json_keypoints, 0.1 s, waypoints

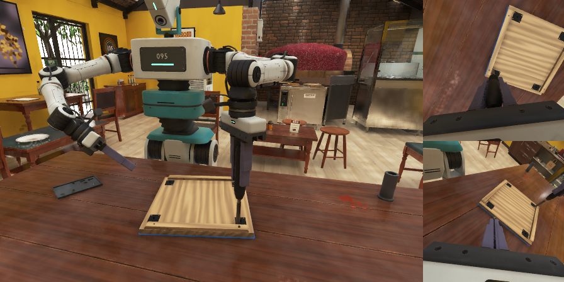R 432 -5 105, -28 69 -67, 75 59 30, 2. L 535 384 163, -1 2 -100, -77 -64 0, 30. Base. Camera 1078 443 440, -92 -23 -31, -24 97 1
{"right": {"points": [465.4, -88.1, 184.5, 424.2, -11.3, 101.3, 440.5, 1.3, 107.7]}, "left": {"points": [536.7, 382.6, 282.7, 516.3, 368.5, 162.7, 554.7, 400.5, 162.8]}, "base": [0.0, 0.0, 0.000]}

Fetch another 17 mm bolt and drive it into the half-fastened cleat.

{"right": {"points": [463.9, -38.4, 139.3, 413.2, 57.8, 87.4, 431.1, 66.9, 90.8]}, "left": {"points": [535.7, 380.2, 283.5, 526.4, 376.9, 163.5, 541.7, 389.7, 163.6]}, "base": [0.0, 0.1, 0.000]}
